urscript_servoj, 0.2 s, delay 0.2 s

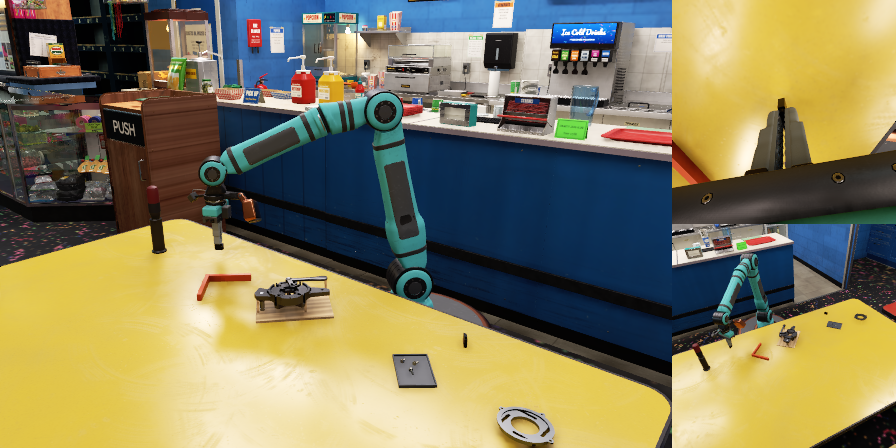R joints 56 7 107 0 66 -164, 415 -534 821, 1 0 -100, -96 -29 -1, 5. Base. Camera 1694 491 1424, -85 -41 -33, -43 90 0
servoj([0.9854, 0.1174, 1.8649, 0.0050, 1.1550, -2.8569])
rq_move(244)
set_base([0.000, 0.000, 0.0000])

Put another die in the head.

servoj([0.8977, 0.0385, 1.8647, 0.0153, 1.2146, -2.2903])
rq_move(255)
